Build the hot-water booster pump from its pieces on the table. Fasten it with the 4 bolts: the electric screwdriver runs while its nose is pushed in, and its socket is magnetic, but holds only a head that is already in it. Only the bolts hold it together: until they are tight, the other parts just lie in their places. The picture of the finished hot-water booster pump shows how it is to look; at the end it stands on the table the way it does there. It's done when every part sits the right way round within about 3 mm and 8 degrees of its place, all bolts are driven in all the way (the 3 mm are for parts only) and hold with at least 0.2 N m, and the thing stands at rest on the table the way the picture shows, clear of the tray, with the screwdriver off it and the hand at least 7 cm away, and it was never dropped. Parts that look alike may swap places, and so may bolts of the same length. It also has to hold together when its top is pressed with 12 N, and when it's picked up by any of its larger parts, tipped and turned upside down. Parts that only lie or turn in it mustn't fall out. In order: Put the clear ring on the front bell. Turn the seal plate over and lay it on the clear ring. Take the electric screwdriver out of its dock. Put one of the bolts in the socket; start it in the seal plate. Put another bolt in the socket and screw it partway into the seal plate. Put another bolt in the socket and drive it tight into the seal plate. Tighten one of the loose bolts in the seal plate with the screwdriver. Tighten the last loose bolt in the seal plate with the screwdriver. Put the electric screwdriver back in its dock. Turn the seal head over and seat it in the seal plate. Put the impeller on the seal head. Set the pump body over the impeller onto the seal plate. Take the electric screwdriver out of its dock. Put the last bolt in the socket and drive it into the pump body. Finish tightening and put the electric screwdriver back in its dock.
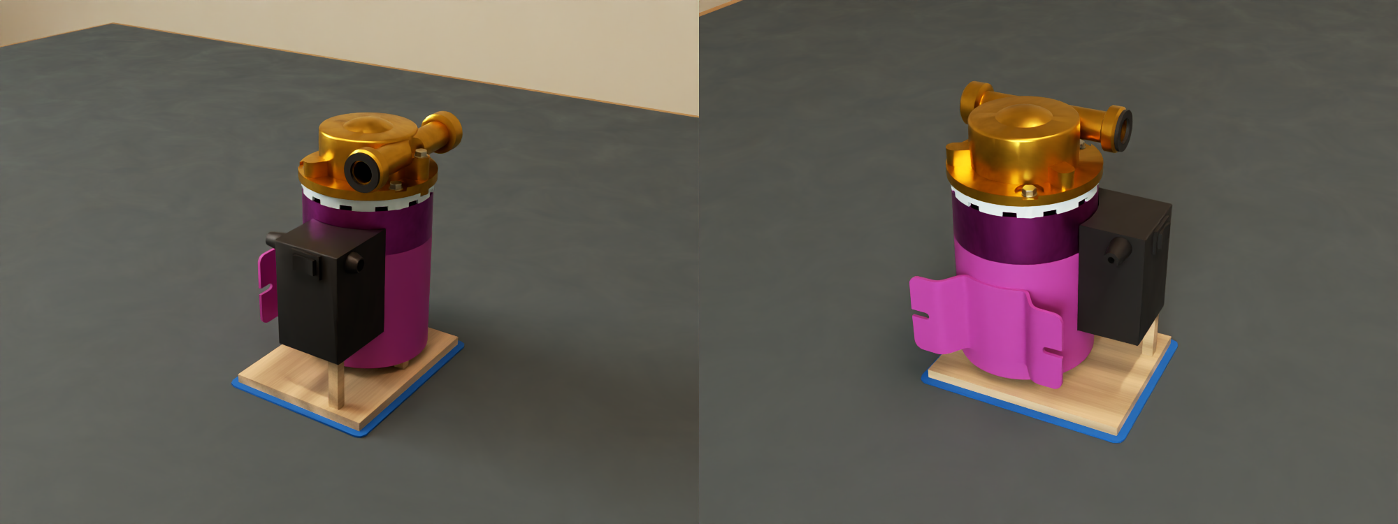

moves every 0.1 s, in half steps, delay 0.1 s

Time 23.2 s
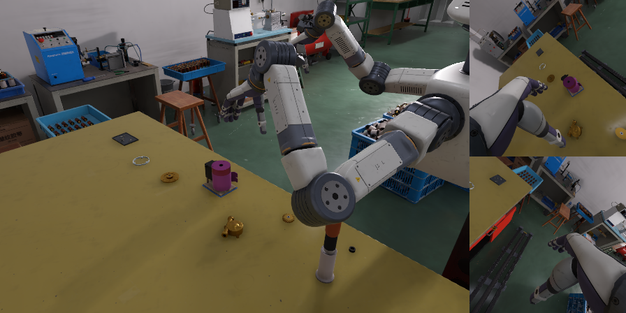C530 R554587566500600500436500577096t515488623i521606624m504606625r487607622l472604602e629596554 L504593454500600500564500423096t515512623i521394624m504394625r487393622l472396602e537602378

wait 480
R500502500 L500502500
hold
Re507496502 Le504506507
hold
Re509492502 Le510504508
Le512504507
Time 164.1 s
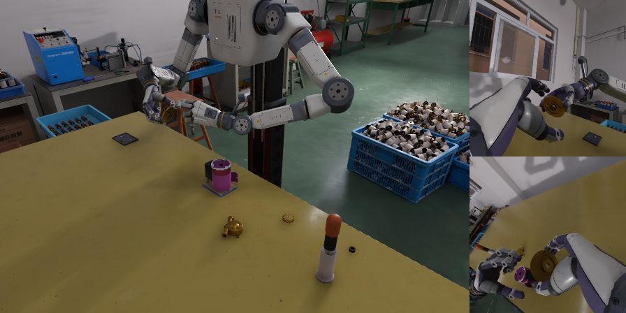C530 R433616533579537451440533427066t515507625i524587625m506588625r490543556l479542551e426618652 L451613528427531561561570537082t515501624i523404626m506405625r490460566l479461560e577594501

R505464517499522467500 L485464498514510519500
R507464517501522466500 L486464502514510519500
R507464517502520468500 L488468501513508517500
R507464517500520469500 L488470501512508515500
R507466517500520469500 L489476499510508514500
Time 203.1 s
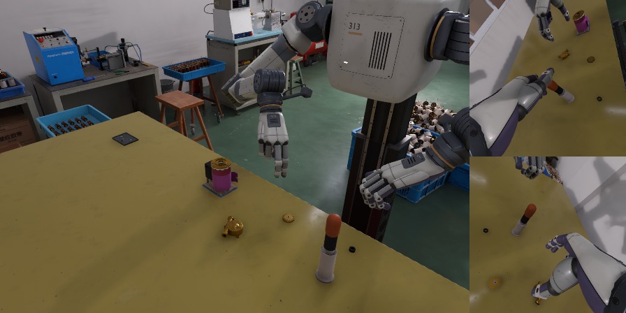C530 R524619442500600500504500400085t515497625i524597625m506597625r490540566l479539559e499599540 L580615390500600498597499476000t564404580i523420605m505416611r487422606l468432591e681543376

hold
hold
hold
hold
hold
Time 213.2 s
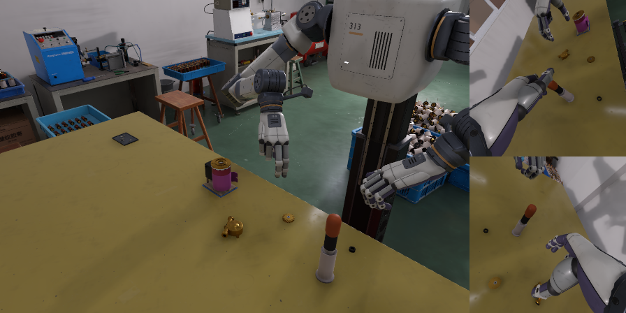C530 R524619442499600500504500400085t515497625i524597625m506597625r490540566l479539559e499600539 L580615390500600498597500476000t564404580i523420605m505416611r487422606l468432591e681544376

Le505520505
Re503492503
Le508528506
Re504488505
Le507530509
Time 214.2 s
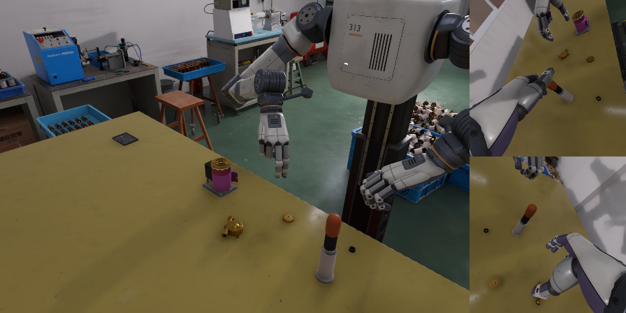C530 R524618442499600500504500400085t515497625i524597625m506597625r490540566l479539559e499600539 L580615390500600498597500476000t564404580i523420605m505416611r487422606l468432591e683552378

Le505532509
Le504524507
Le502530508
Le503532510
Le501536512
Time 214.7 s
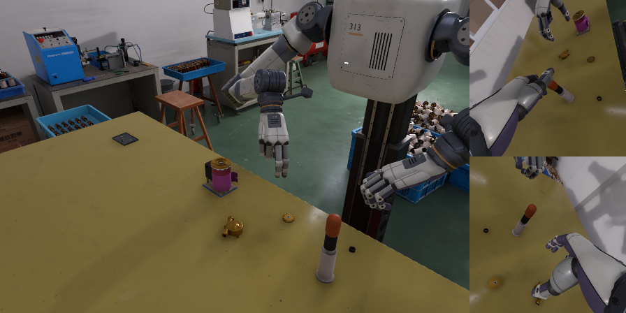C530 R524619442500600500504500400085t515497625i524597625m506597625r490540566l479539559e499600539 L580615390500600498597500476000t564404580i523420605m505416611r487422606l468432591e684560380

Le502544516
Le501552518
Le498560521
Le493570527
Le488578532
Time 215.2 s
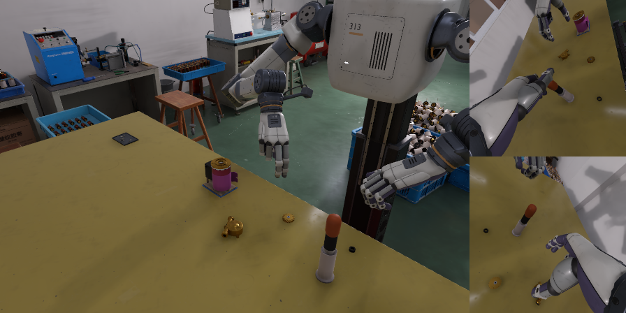C530 R524619442500600500504500400085t515497625i524597625m506597625r490540566l479539559e499600539 L580615390500600498597500476000t564404580i523420605m505416611r487422606l468432591e684573385

Le483582538
Le476586542
Le470582543
Le477554529
hold
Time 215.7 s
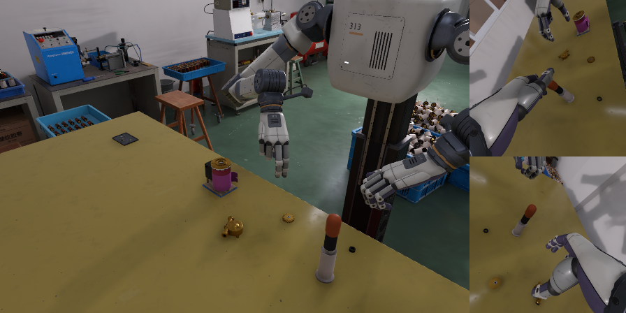C530 R524619442500600500504500400085t515497625i524597625m506597625r490540566l479539559e499599540 L580615390500600499597500476000t564404580i523420605m505416611r487422606l468432591e679593395

hold
hold
hold
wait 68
L498502499507498502500
L495504495516494504500
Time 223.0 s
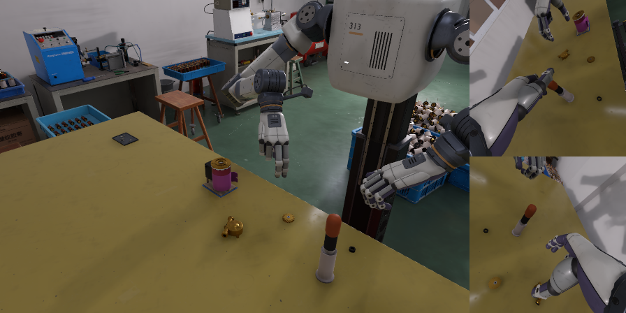C530 R524619442500600500504500400085t515497625i524597625m506597625r490540566l479539559e499599540 L580615390499600500597500476000t564404580i523420605m505416611r487422606l468432591e679593395

L492508492522490506500
L489510491529486509500
L489514491532484510500
L487514491534484509500
L487516491534486509500
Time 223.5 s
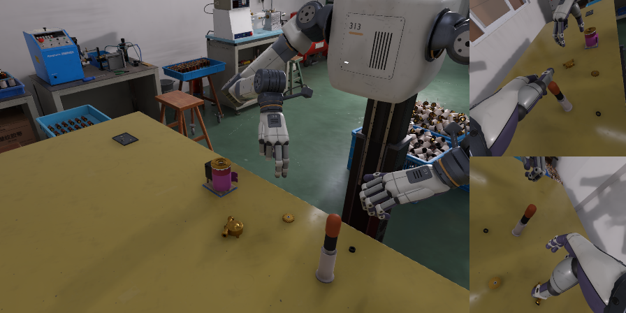C530 R524619442500600500504500400085t515497625i524597625m506597625r490540566l479539559e499599540 L577618389491597524599512489000t564404580i523420605m505416611r487422606l468432591e678598399

L489516489534486509500
L489516489534484509500
L487514489536484509500
L487516491536484509500
L487516491534484509500
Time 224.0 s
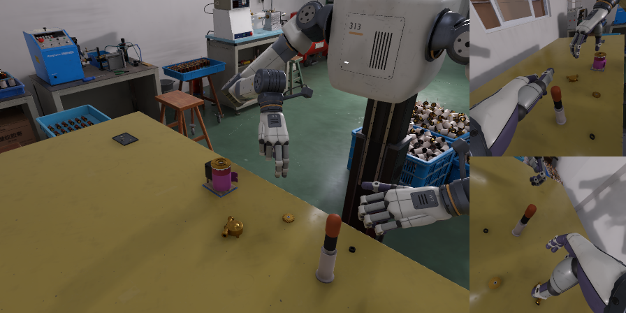C530 R524619442500600500504500400085t515497625i524597625m506597625r490540566l479539559e499599540 L574621387480585548598520505000t564404580i523420605m505416611r487422606l468432591e675603403

L490518492534484509500
L489518491534484509500
L489520491534484511500
L487518491534484511500
L487520491536484509500
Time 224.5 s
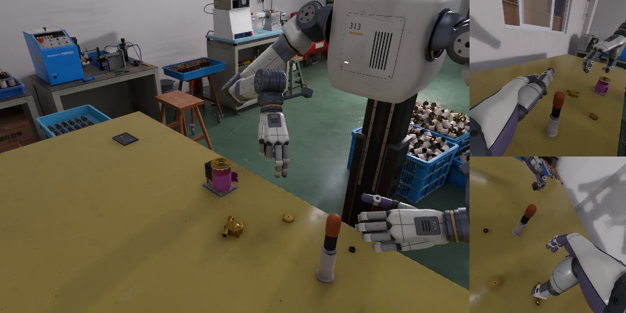C530 R524619442500600500504500400085t515497625i524597625m506597625r490540566l479539559e499599540 L570625386465565568594524526000t564404580i523420605m505416611r487422606l468432591e671609410

L485520492536486509500
L485520492534486509500
L485518492534484509500
L488518493534484509500
L486520495534484509500
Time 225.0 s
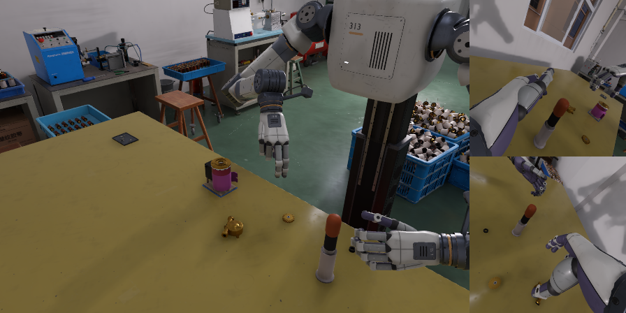C530 R524619442500600500504500400085t515497625i524597625m506597625r490540566l479539559e499599540 L566628384451538578587520545000t564404580i523420605m505416611r487422606l468432591e666615416

L486520495534484509500
L486520495534486509500
L488518495531486508500
L487516497531486508500
L489512499527488507500
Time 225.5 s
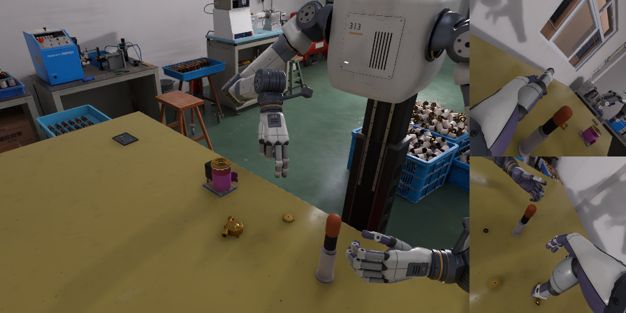C530 R524619442500600500504500400085t515497625i524597625m506597625r490540566l479539559e499599540 L562633383437508578578510562000t564404580i523420605m505416611r487422606l468432591e658620424

L491512498522490506500
L495510497516492504500
L495508497514494505500
L498504499509496502500
hold
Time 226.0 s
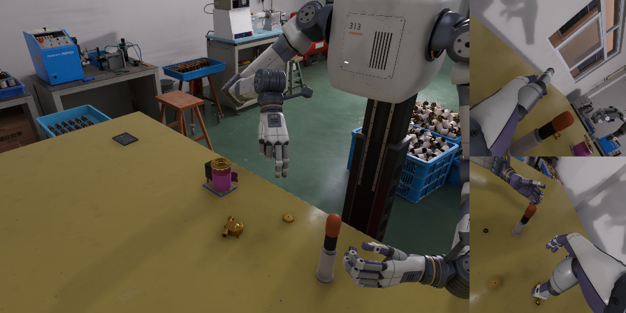C530 R524619442500600500504500400085t515497625i524597625m506597625r490540566l479539559e499599540 L560634382433494574574503568000t564404580i523420605m505416611r487422606l468432591e655622428

L500500500500500500500
L500500500
hold
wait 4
L499500502
L489500511
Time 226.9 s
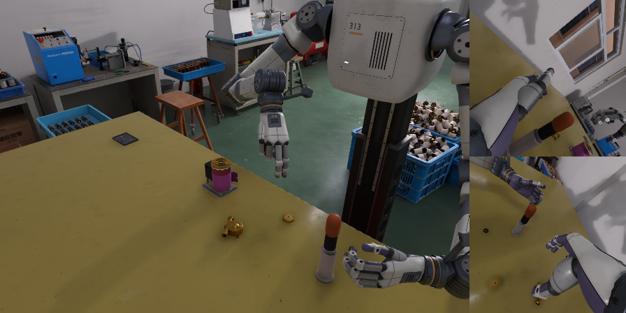C530 R524619442500600500504500400085t515497625i524597625m506597625r490540566l479539559e499599540 L560634382433494574574503568000t564404580i523420605m505416611r487422606l468432591e655622428

L478500525
L466500541
L458498549
L452496553
L455494554
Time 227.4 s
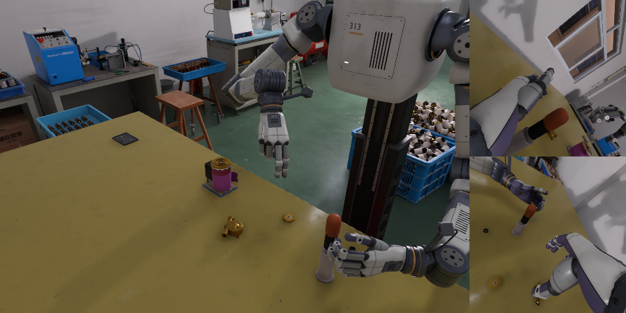C530 R524619442500600500504500400085t515497625i524597625m506597625r490540566l479539559e499599540 L551634392433494574574503568000t564404580i523420605m505416611r487422606l468432591e653624434

L461494554e497506528
L469496554e513500517
L487498549
L502500543
L507500533
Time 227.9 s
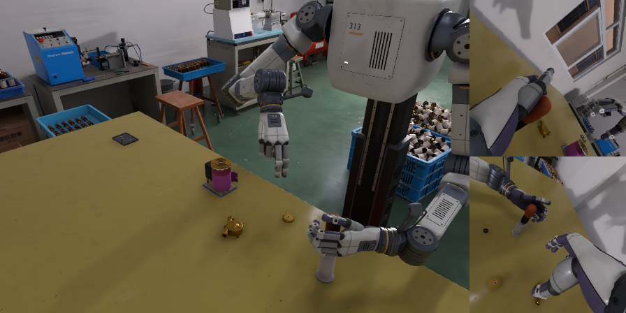C530 R524619442500600500504500400085t515497625i524597625m506597625r490540566l479539559e499599539 L545633404433494574574503568000t564404580i523420605m505416611r487422606l468432591e654624438

L504498524
L502498514
L502500506
hold
hold
hold
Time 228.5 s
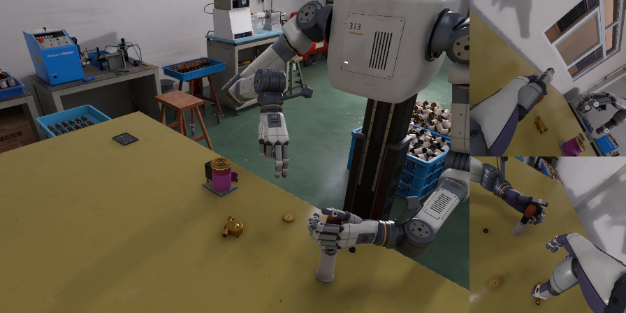C530 R524619442500600500504500400085t515497625i524597625m506597625r490540566l479539559e499599540 L546633408433494574573503568000t564404580i523420605m505416611r487422606l468432591e656624443

Li499513493m500514492r500513492l501510493
hold
Li500512492m500514492r501513492l501510493
Li500510491m500512490r501511490l500500501
Li500509491m500510490r501510490
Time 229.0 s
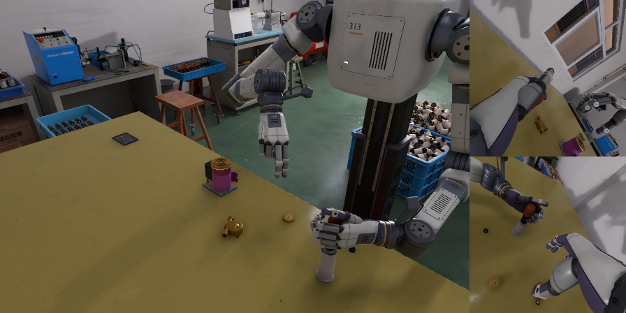C530 R524619442500600500504500400085t515497625i524597625m506597625r490540566l479539559e499599540 L546633408433494574574503568000t564404580i523435595m505433601r488438595l470442584e656624443

Li500508490m500509489r500508489
Li500506490m500507489r500506489
Li500500501m500506489r500506489
Li500498503m500507488r500499502
Li500500499m500503495r500500499l500502498
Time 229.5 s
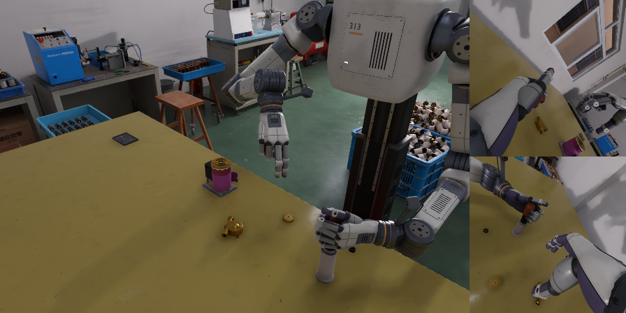C530 R524619442500600500504500400085t515497625i524597625m506597625r490540566l479539559e499599540 L546633408433494574574504568000t564404580i522442588m505445585r488448583l469440586e656624443

Li500501499m500500499r500501499
Li500501498m500501499r500501498
Li500501498m500501498r500501498l501502498
Li500502497r500501498l501503498
Li500502497l501503498
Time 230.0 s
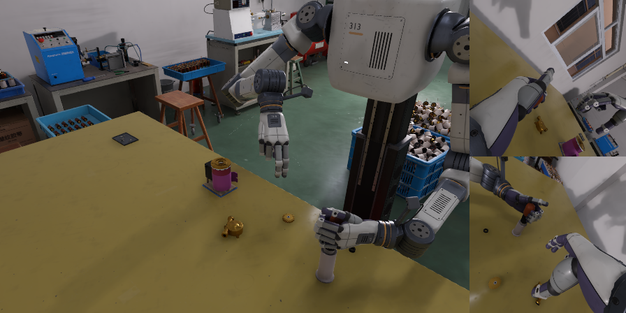C530 R524619442500600500504500400085t515497625i524597625m506597625r490540566l479539559e499599540 L546633408433494574574504568000t565404580i523443586m505446586r488447584l470443583e656624443

Li500502497r500501497l500502498
Lm500501497r500501497
L502494499
L499480498r500501498l500501499
L499460498i499501497m500501497r500501498
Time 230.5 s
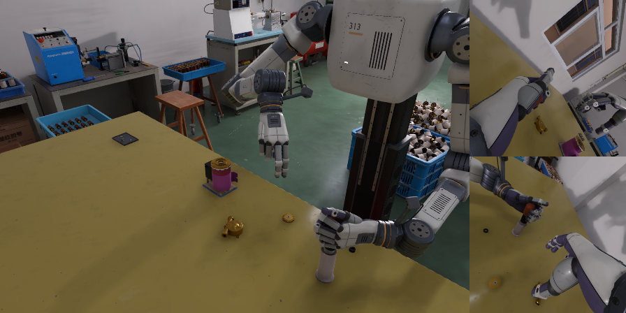C530 R524619442500600500504500400085t515497625i524597625m506597625r490540566l479539559e499600540 L546632408433493574574503568000t565405580i523444585m505446585r488449583l470444582e656624443

L501444502m500501497r500501498
L501436504l500501499e526492482
L501432502i499501497m500501497r500501498
L501432498
L499434498m500501497
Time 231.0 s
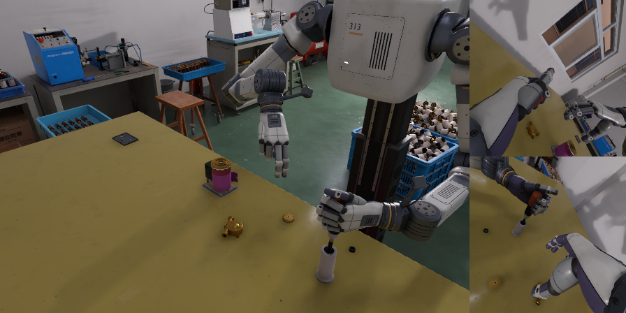C530 R524619442500600500504500400085t515497625i524597625m506597625r490540566l479539559e499600539 L546616408433494574574503568000t565404580i523445584m505447584r488450583l470445581e662623438

L499438498i500501497m500501497r500501498l500501499
L498446501
L500458500m500501497
L501478502i500501497r500501497
Lm500501497
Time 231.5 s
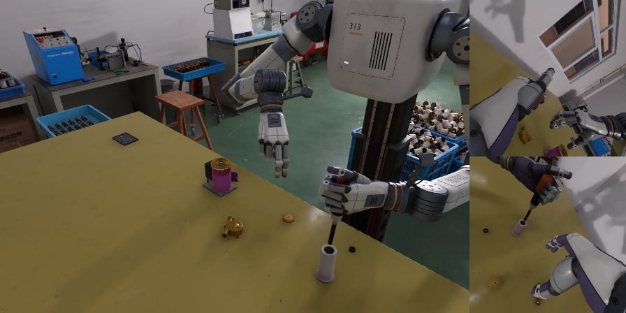C530 R524619442500600500504500400085t515497625i524597625m506597625r490540566l479539559e499600539 L546604408433494574574503568000t565405580i522446584m505448584r488450582l470446581e664621434

hold
L500500500i500501497m500501497r500501497l501501499
hold
Lm500501497
Li500501497r500501497l500501499
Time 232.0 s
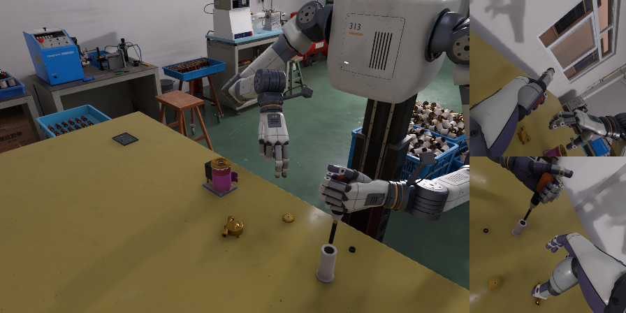C530 R524619442500600500504500400085t515497625i524597625m506597625r490540566l479539559e499600539 L546605408433493574574503568000t565405580i522446584m505449584r488451582l471447580e664621434

Lm500501497
hold
Li500501497l500501499
Lm500501497r500501497
hold
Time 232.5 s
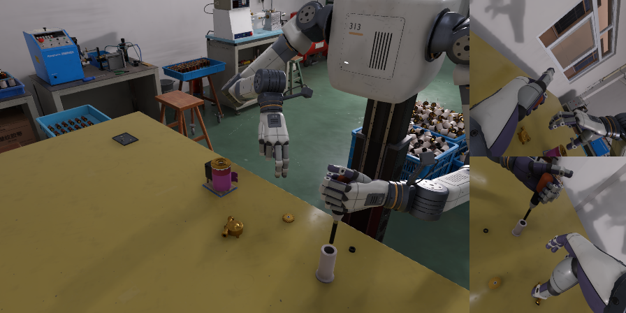C530 R524619442500600500504500400085t515497625i524597625m506597625r490540566l479539559e499600539 L546605408433493574574503568000t565405580i522447584m505449583r488452581l471448580e664621434

Li500501497l500501499
hold
Lr500501497
Li500501497
Ll500501499
hold
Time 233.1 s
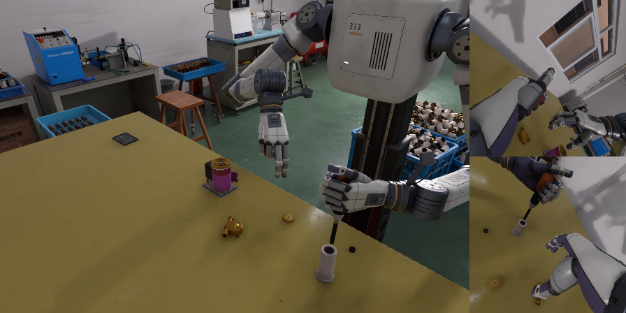C530 R524619442500600500504500400085t515497625i524597625m506597625r490540566l479539559e499600539 L546605408433493574574503568000t565405580i522447584m505450583r488453581l471449579e664621434

Li500501497r500501497
Lm500501497
hold
Li500501497
Lm500501496
hold
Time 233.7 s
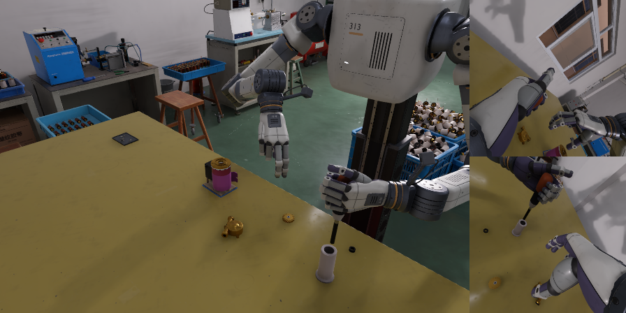C530 R524619442500600500504500400085t515497625i524597625m506597625r490540566l479539559e499600539 L546605408433493574574503568000t565405580i522448584m505450583r488453581l471449579e664621434

Lr500501497
Ll500501499
hold
hold
hold
